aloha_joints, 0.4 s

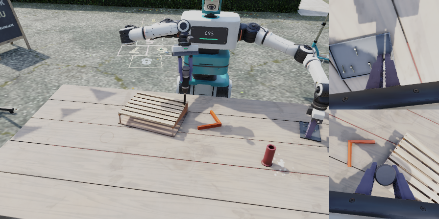R joints 95 38 -74 127 -95 96 -108, 407 -100 239, 34 10 -94, 27 -96 -1, 36. L joints 66 64 -73 64 -97 81 73, 486 540 15, 0 0 -100, 96 -27 0, 6. Torso joints 317. Base. Camera 1634 -20 875, -82 -13 -56, -15 99 0
[1.143, 1.120, -1.270, 1.111, -1.695, 1.409, 1.273, 0.05, 1.667, 0.669, -1.299, 2.211, -1.660, 1.678, -1.889, 0.28, 0.317, 0.000, 0.000, 0.000]

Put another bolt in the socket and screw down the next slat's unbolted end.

[1.142, 1.120, -1.270, 1.113, -1.695, 1.408, 1.276, 0.16, 1.662, 0.660, -1.310, 2.203, -1.663, 1.682, -1.890, 0.16, 0.316, 0.000, 0.000, 0.000]
